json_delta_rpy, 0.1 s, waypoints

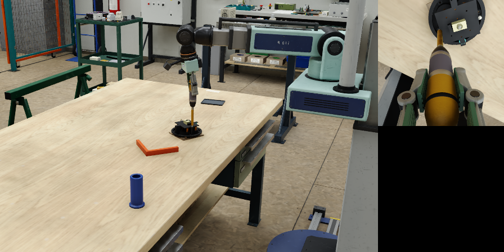R 544 162 967, -11 -12 -99, 64 -77 2, 30. Base. Camera -200 1900 1488, 38 -86 -34, -91 -41 2

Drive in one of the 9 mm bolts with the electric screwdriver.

{"arm": {"position": {"x": 0.0, "y": 0.1, "z": -4.4}, "grip": 0.00}, "base": {"forward": 0.0, "left": 0.4, "turn_left": 0.0}}
